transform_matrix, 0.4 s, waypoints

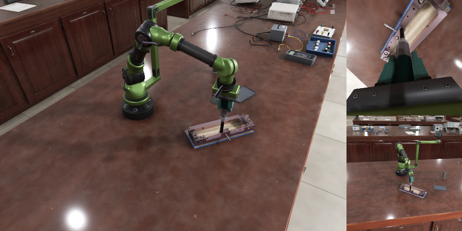R 458 30 941, -3 26 -96, -99 -11 0, 34. Camera 727 -774 1572, -42 65 -63, 85 53 -2
matrix: 0.104 -0.994 -0.029 0.458 -0.958 -0.108 0.264 0.030 -0.266 0.000 -0.964 0.941; gripper: 0.034

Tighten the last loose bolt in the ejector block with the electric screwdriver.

matrix: 0.105 -0.994 -0.029 0.458 -0.958 -0.109 0.265 0.029 -0.267 0.000 -0.964 0.935; gripper: 0.000
